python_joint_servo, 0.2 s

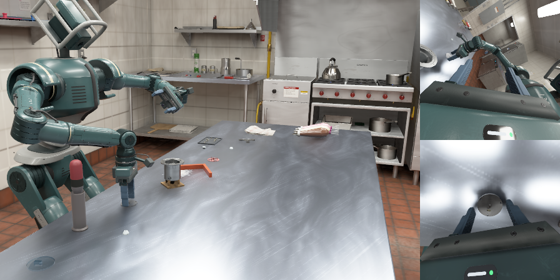R joints 70 52 -92 108 -110 77 -135, 419 -222 22, 4 -2 -100, 25 -97 3, 69. L joints 64 74 -75 117 -6 47 -48, 381 125 301, 0 -100 1, -64 0 77, 74. Torso joints 359. Base. Camera 1100 -1391 553, -31 92 -24, 95 32 1
right.servo_j([1.224, 0.900, -1.609, 1.892, -1.915, 1.341, -2.361])
right.gripper.move(0.069)
left.servo_j([1.111, 1.287, -1.301, 2.048, -0.103, 0.816, -0.830])
left.gripper.move(0.074)
torso.move(0.359)
base.move(0.000, 0.000, 0.000)

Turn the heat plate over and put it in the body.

right.servo_j([1.209, 0.895, -1.616, 1.879, -1.930, 1.323, -2.362])
left.servo_j([1.111, 1.287, -1.301, 2.048, -0.102, 0.816, -0.832])
